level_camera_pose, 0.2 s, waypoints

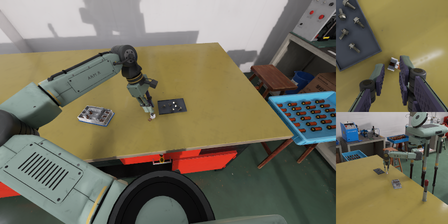R -85 464 413, 27 96 -9, -31 0 -95, 22. Base. Camera 538, 0 77 63, 100 0 0
R479616353527596491469500405022 B500500500

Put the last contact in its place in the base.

R480616353511599494451500413022
